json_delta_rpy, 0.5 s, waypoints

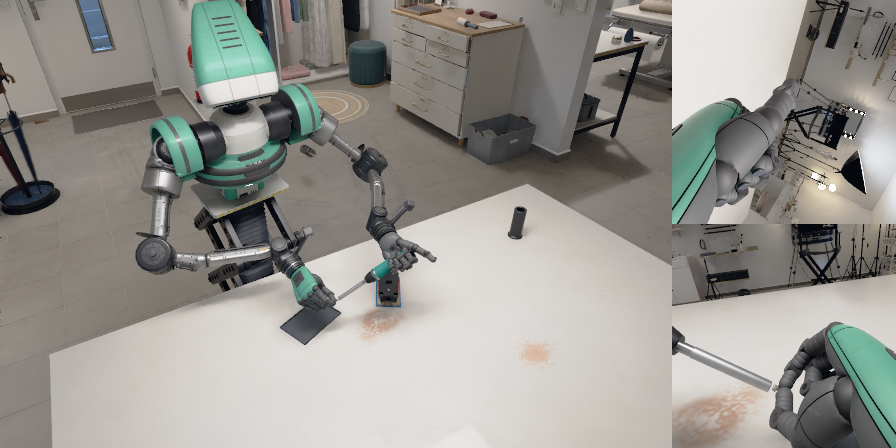R 565 -33 834, 61 48 -63, 77 -57 30, 0, tips 18 40 106, 19 53 108, 6 44 68, -10 42 60, -21 41 54. L 681 104 988, 66 -60 46, -69 -22 69, 0, tips 66 -95 80, 22 -35 64, 5 -34 67, -11 -28 57, -27 -36 69. Base. Camera 1316 -553 1738, -67 47 -58, 60 80 -4

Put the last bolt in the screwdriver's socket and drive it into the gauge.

{"right": {"position": {"x": 0.2, "y": 0.9, "z": 1.0}, "rotation": {"roll": 0.0, "pitch": 0.0, "yaw": -0.1}, "thumb": {"thumb_x": 0.0, "thumb_y": 3.0, "thumb_z": -1.0}, "index": {"index_x": 0.0, "index_y": -3.0, "index_z": -1.0}, "middle": {"middle_x": -0.1, "middle_y": 0.3, "middle_z": -0.2}, "ring": {"ring_x": -0.2, "ring_y": -0.2, "ring_z": -0.8}, "little": {"little_x": 0.4, "little_y": 0.0, "little_z": 0.1}}, "left": {"position": {"x": 0.0, "y": -0.2, "z": 0.4}, "rotation": {"roll": -0.1, "pitch": 0.3, "yaw": 0.0}, "thumb": {"thumb_x": -1.6, "thumb_y": -0.8, "thumb_z": 0.1}, "index": {"index_x": 0.0, "index_y": -2.4, "index_z": -3.3}, "middle": {"middle_x": 0.2, "middle_y": -2.6, "middle_z": -4.6}, "ring": {"ring_x": 0.0, "ring_y": -2.7, "ring_z": -3.2}, "little": {"little_x": 0.0, "little_y": -0.2, "little_z": -1.4}}}
